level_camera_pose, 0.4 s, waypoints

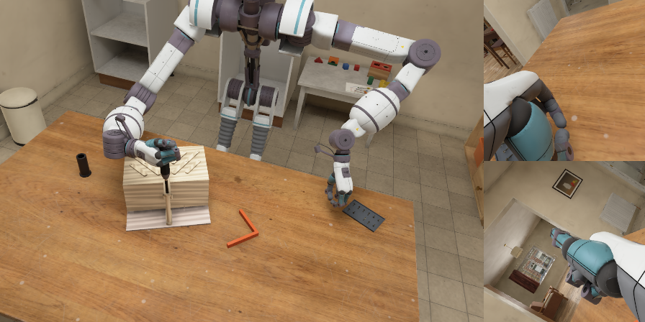R -116 788 960, 95 -8 30, 30 -4 -95, 0, tips 86 116 98, 32 55 88, 7 48 76. L 449 1081 1032, -14 99 -3, -36 -2 93, 0, tips 24 -46 133, 27 -70 136, 9 -54 93. Base. Camera 1150, 6 65 75, 100 -8 0
R471697490595492530530496405000t500500500i500500500m500500500 L612770508486599497464498593000t500500500i500500500m500500500 B500500500

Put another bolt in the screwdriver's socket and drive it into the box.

R471698490595490530530497405000t498501501i500500496m500503496 L635775513489599497455498589000i500501500m499499500
